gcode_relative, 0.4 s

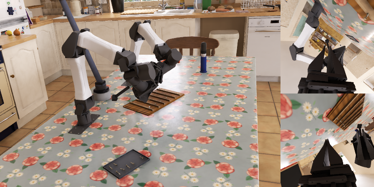R 348 -228 872, 26 64 -72, -57 70 42, 2. L 304 -111 895, -48 -85 -20, 83 -36 -42, 12. Camera 767 -1321 1389, -34 86 -38, 94 34 -7

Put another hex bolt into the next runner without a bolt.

T1 G91 G1 X-34.7 Y54.1 Z11.9 A7.0 B-6.6 C12.3 S0.0
